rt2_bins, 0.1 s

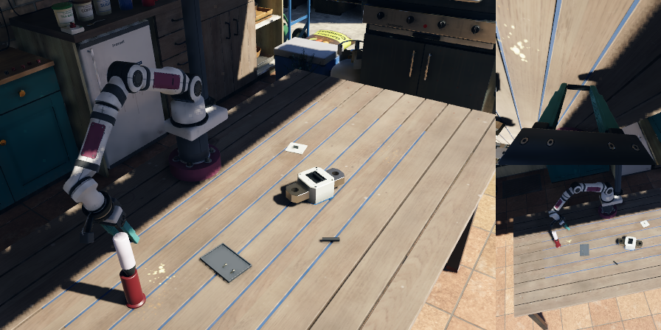R 113 -389 41, -6 36 -93, -95 -30 -5, 45. Camera 943 -900 860, -52 65 -56, 80 60 -4

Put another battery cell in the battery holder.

0 137 142 130 129 124 145 130
